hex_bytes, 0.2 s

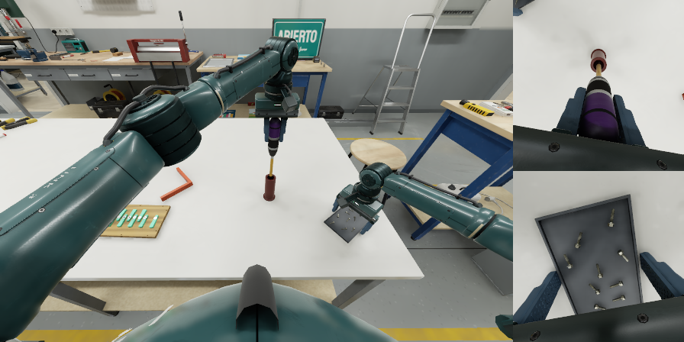R 324 540 349, 0 100 0, -59 0 81, 100. L 52 278 461, 0 100 1, -100 0 0, 32. Base. Head 0 42. Camera 553, 0 67 74, 100 0 0

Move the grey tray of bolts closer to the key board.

7FB7FD8068077FF7E7386800800800800800800FFD800800800800800
